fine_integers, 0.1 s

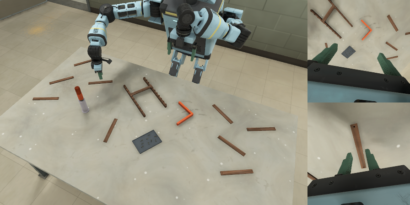R 505 -469 68, 0 0 -100, 84 55 0, 36. L 527 102 450, 0 0 -100, 0 100 0, 110. Base. Camera 1371 359 1118, -58 -28 -76, -43 90 0
50511,-46939,6826,-14924,-27622,23,3601,52663,10208,45040,-61,31394,-24,11000,0,0,0

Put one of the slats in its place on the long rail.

51026,-47678,4741,-15050,-27564,13,3601,52677,10207,45035,-62,31396,-24,11000,1,0,0
